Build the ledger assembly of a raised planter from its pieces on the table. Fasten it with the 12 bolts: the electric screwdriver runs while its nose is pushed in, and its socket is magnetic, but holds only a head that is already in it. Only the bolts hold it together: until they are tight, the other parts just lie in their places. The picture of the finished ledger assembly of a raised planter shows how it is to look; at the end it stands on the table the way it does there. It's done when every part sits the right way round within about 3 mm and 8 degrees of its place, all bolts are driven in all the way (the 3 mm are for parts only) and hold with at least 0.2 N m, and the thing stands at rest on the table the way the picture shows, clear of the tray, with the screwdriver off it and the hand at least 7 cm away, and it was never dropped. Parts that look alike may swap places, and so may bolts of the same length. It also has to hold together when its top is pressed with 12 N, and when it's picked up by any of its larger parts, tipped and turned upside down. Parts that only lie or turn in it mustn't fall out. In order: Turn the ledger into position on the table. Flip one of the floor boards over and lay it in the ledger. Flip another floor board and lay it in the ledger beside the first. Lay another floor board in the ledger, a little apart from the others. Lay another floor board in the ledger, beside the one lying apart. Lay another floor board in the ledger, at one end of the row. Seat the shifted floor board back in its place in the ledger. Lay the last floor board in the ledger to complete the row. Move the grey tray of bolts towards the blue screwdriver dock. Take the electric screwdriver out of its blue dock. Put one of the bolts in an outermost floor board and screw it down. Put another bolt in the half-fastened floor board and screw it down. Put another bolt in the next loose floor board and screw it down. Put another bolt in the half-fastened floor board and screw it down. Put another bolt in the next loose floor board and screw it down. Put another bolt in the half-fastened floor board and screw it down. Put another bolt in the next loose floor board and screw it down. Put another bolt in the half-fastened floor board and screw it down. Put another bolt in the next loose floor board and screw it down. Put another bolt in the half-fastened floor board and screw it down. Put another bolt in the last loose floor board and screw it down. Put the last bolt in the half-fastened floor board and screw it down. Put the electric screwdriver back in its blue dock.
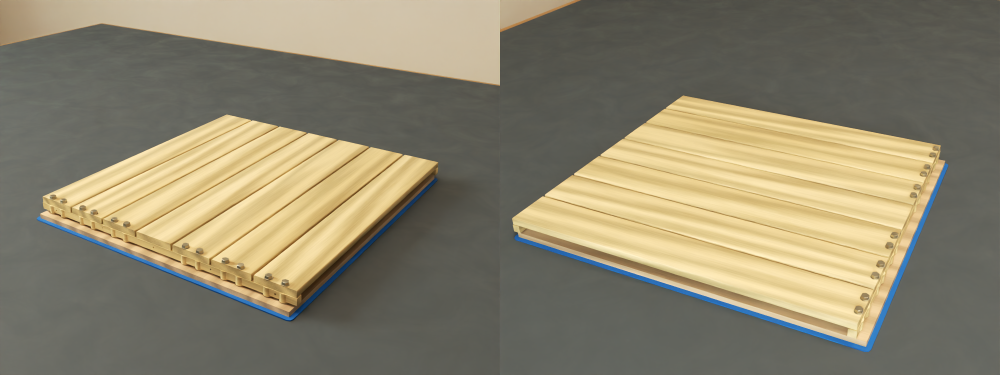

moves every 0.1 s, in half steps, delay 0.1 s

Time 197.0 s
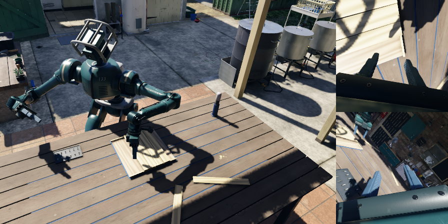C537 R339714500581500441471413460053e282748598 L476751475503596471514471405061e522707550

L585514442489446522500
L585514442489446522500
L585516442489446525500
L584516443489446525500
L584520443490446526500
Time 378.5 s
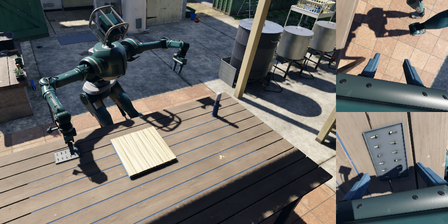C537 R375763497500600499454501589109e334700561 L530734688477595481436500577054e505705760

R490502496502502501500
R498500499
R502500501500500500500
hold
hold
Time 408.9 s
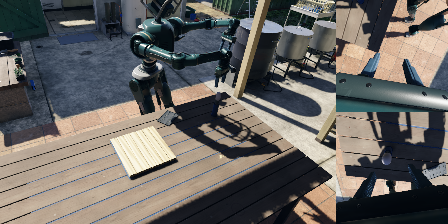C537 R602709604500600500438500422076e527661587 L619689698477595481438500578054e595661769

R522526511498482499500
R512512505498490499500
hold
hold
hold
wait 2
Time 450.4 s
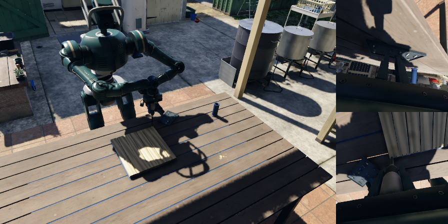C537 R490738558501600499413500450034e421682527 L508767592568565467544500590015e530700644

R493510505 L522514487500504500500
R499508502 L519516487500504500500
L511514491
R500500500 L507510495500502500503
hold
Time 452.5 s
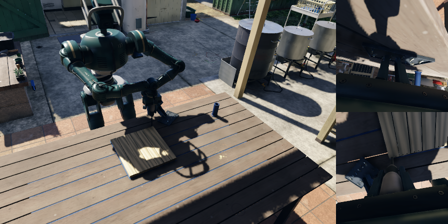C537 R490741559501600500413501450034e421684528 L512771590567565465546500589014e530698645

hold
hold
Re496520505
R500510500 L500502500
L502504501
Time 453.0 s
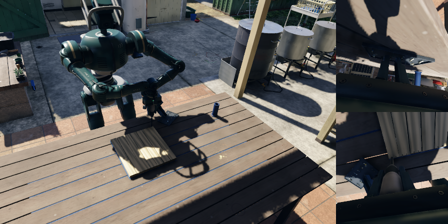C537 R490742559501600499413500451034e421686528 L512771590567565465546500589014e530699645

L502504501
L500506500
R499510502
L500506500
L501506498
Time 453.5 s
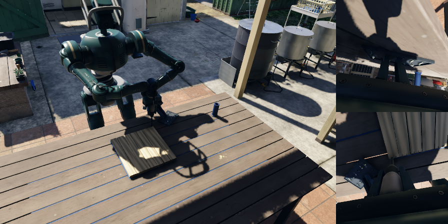C537 R490742559501600499413500451034e421686529 L512772590567565465546500589014e530699645

L500500500
R500510500
hold
hold
hold
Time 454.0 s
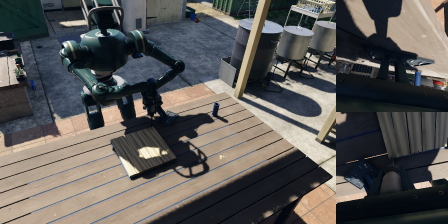C537 R490742559500600499413500451034e421686529 L512772590567565465546500589014e530699645

hold
hold
hold
R500510500 L500500500500500500486
hold
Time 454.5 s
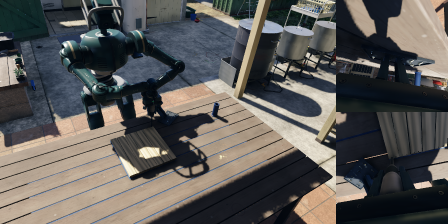C537 R490742559500600499413500451034e421686529 L512772590567565465546500589014e530699645

hold
R499510502
hold
hold
hold
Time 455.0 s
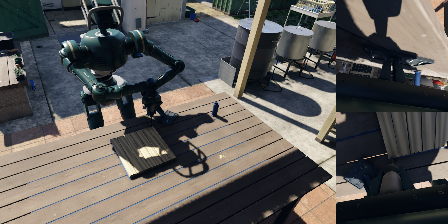C537 R490742559501600499413500451034e421686529 L512772590567565465546500589006e530699645

R500510500 L500498500
L500494500
L501486498
L501474498
R500510500 L501464498495496503500
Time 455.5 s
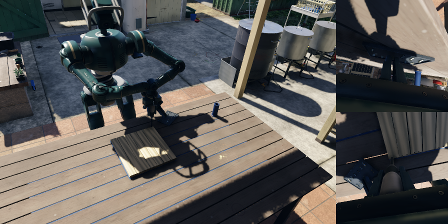C537 R490743559500600499413500450034e421686529 L512770590567565465546500589006e530698645

L500460497486490509500
L497462495477480517500
L495470493469470526500
R499510502 L495480490460460534500
L495490488452454540500
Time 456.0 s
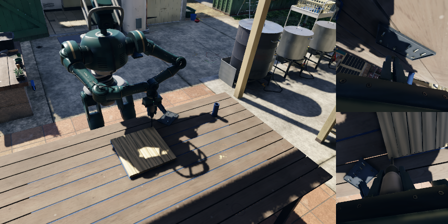C537 R490743559500600499413500450034e421686529 L511760589563568463529523593006e532695650

L492494485452452543500
R500510500 L492496488453450544500
L492496488453448544500e500494516
L493498486455446546500
L492496485457444547500
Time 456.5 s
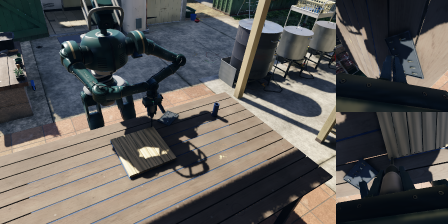C537 R490743559500600499413500450034e421687529 L509759585552575459466562570006e532693657

L492498488459444547500
R500510500 L492498488462444547500
L493498486464442548500
L492498485466440548500
L492500488468440549500
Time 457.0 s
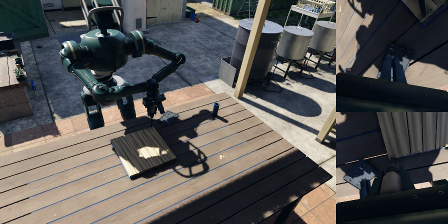C537 R490743559500600499413500450034e421687529 L507758582541580457419554524006e531693660

R499510502 L492500488469440548500
L495498488471438549500
L492498488475444544500e499496507
L494500489479450540500
L495500493485462529500
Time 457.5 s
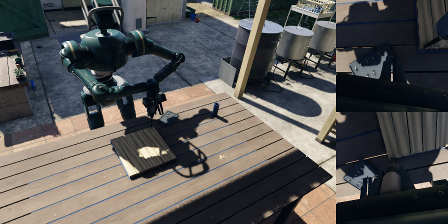C537 R490743559501600499413500450034e421687529 L505757579530584455407515466006e530693663

L497500495492474522500
L498500496494486513500
hold
hold
hold
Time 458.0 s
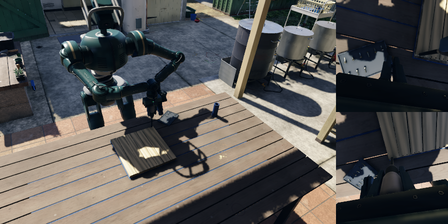C537 R490743559501600499413500450034e421687529 L505758578526585454413500450006e530693664

L500500500
hold
R498502499
R494492498 L498500499
R485480490 L494500492
R470468479 L485500481
R451458468 L471504467
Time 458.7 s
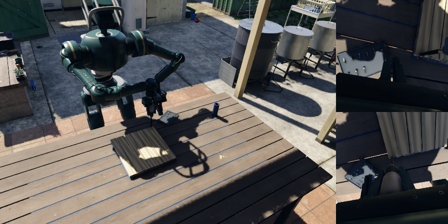C537 R488741558501600500413501450034e419687527 L504758577526585454413500451006e530693664

R441460462 L460508455500498500500
R431468451 L449514443
R425474446e427486447 L443518437
R420478446 L448520444
R418480445 L456520453
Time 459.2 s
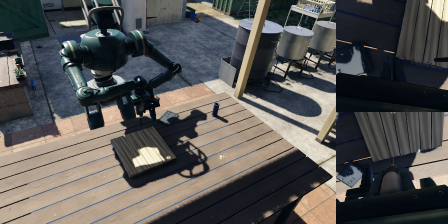C537 R469731545501600499413501451034e401683512 L491761562526585454413500450006e522709646

R419486443 L469516468e481526457
R419488440 L481510479
R421490442 L492504491
R421492442e408486478
R419496443
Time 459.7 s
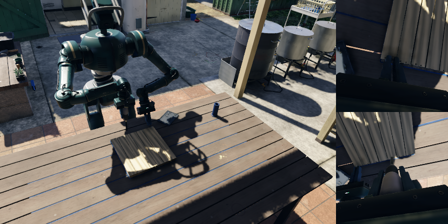C537 R448729530501600499413500451034e377681504 L486764557526585454413500450006e520713640

R422500446
R430502452
R442502460
R460502473
R473502482
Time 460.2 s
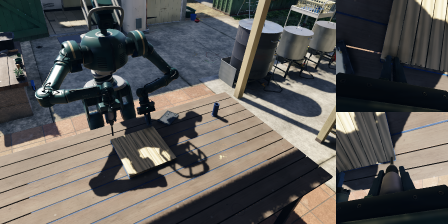C537 R432729518501600499413500451034e357679504 L486764557526585454413500450006e520713640

hold
R497500497
hold
hold
R500498500
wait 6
L500502500
L499506502
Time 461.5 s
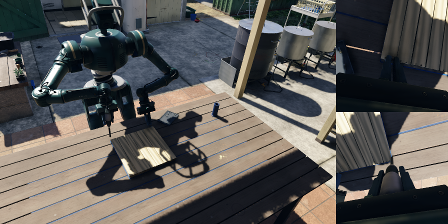C537 R430729517500600499413500451034e356679504 L486764557526585454413500450006e520713640

L497510503499500504500
L496512505
L499510504496500505500
L499506502
hold
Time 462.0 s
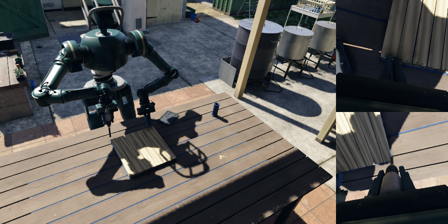C537 R430729517500600499413500451034e356679504 L486766558524585453414496450006e519713642

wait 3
L499502502
L499504502
L499506502
L500506500
L500508500
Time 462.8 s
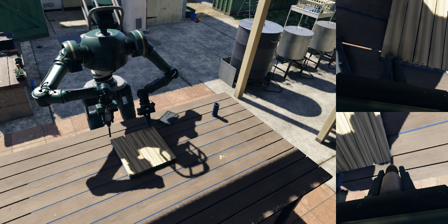C537 R430729517500600499413500451034e356679504 L485767558523585453413496450006e519714643

L499508502
L499506502
L500506500
L500498500
L500496500
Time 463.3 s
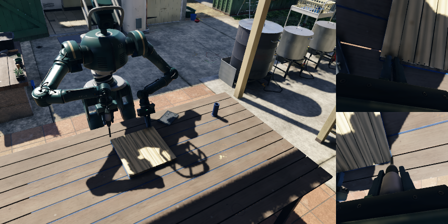C537 R430729517500600499413500451034e356679504 L485769558523585453413496450006e519714643

hold
hold
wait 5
L499500502500500500515
L499500502500500500505
hold
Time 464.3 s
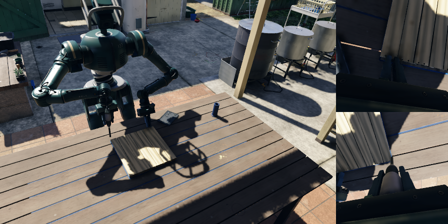C537 R430729517500600499413500451034e356679504 L485768558523585453413496450010e519714643

hold
L500498500
hold
L500492503
L496482507
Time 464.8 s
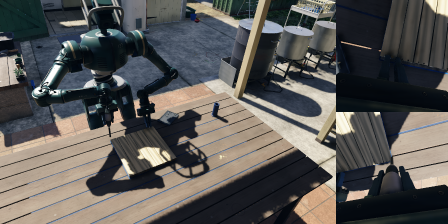C537 R430729517500600499413500451034e356679504 L485768558523585453413496450011e519714643

L495470512501502498500
L495460515504506495500
L506456508506514487500
L520458499511526478500
R505498504 L533466486516538466505
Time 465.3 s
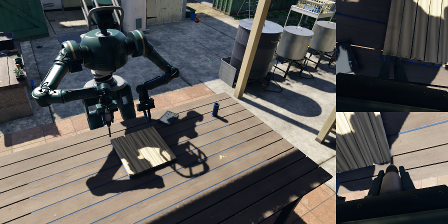C537 R430729517500600499413500451034e356679504 L485759561525585454410503456011e521712643

R513496509 L547474477521550457500
R527494518 L553484472526558451503
R542494528 L558490476530560450500e526456461
R557494539 L553494485533560449505
R570494548 L548498494536558449500
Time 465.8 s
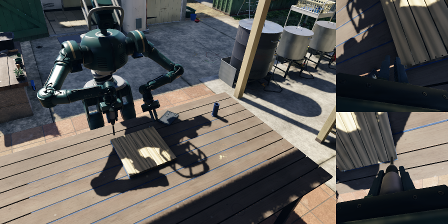C537 R439729523500600499413500451034e366680503 L499754555539582457413548512016e528701633

R579496553 L544502504539558449500
R579502555 L539506513542558452500
R579506555 L534510522543558453500
R581506557 L529514531546556453500e512472489
R581508557 L526516541548554454503
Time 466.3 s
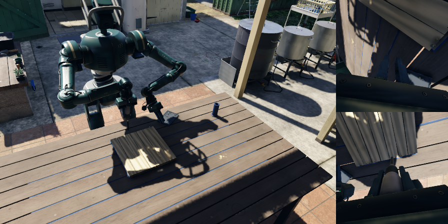C537 R457729535500600499413500451034e385683506 L508755558552577462455562564016e531695629

R582512555 L522518548551554454500
R578516554e581502541 L515524558552552458500
R576518553 L510528567554550459500
R571518549 L508530570553546461500
R561518543 L503528566547540464500e498502487
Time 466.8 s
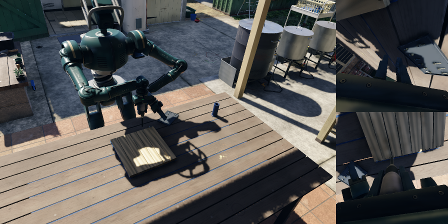C537 R478733550500600499413500451034e407684517 L513761572565569468514530594019e533691628

R548514531 L501522554538532472500
R533510520 L500516540527522481500
R519504511 L499510523516510490500
L499504510
R502500501
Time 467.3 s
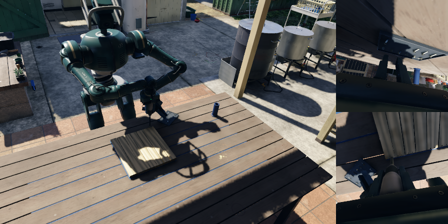C537 R487736556500600499413500451034e418685525 L513766583571564471537500593019e532692626

L500500500500500500500
hold
hold
hold
hold
hold
hold
hold
hold
hold
hold
hold
hold
hold
hold
R500498500
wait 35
R499502502 L504504498500502500500
R496506505 L510508495500504500496
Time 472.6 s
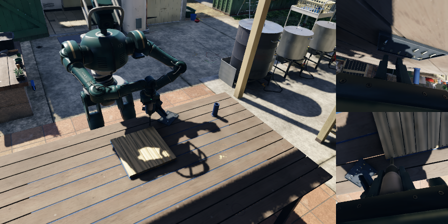C537 R487737556501600499413500451034e418685525 L513766583571564471538500593019e532691626

R496512507 L519512490500508500500e504498520
R498514506 L522514487500510500497e505500528
R499510504 L519516490502508501500
R499506502 L515516492500506500500
L511512494500504500500
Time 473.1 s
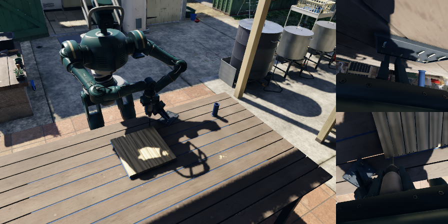C537 R487740557501600499413500451034e418686526 L517769581569565467543500590014e533691630

L505508497
hold
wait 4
R500502500
R501508498500498500500
R500512500
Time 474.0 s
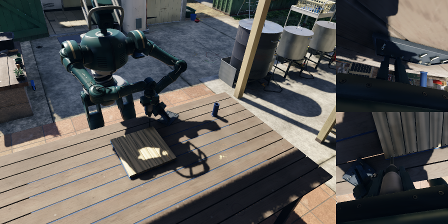C537 R486740557501600499413500451034e417687526 L519771580568565466544500590014e533691630

R500512500
R500512500500500500500
hold
hold
hold
